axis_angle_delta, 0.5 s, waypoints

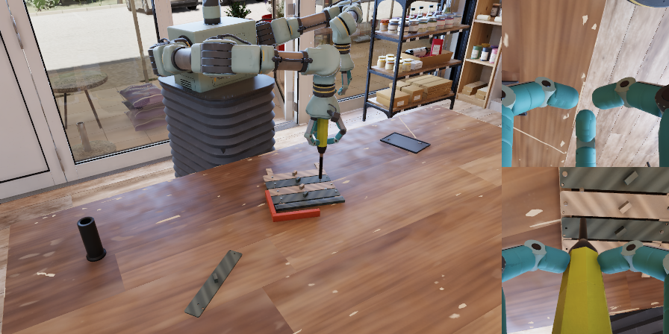R 555 -26 147, 0 -1 -100, -86 -50 0, 25, tips 0 -22 132, 18 9 132, -16 10 131. L 369 296 173, 0 -1 -100, -88 -47 0, 15, tips 0 15 132, 13 -8 133, -14 -8 133. Base. Camera 1198 -836 654, -67 56 -49, 66 75 -5

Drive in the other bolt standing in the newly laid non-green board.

right position: -2.6 3.9 0.7; gripper: 1.0; thumb: 0.0 1.0 -0.6; index: -1.0 -0.7 -0.8; middle: 0.9 -0.7 -0.7
left position: 0.0 0.0 0.0
